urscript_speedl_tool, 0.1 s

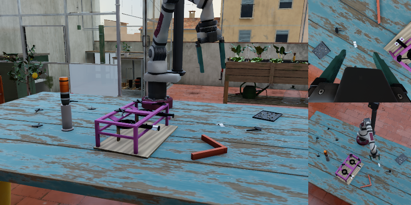R 226 108 1004, 17 98 3, -97 18 -15, 74. Camera 364, 0 24 97, 100 -1 0

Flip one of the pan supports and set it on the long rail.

speedl(in_tool([0.064, -0.041, 0.122, 0.56, 0.00, -0.92]), a=5)
rq_move(29)
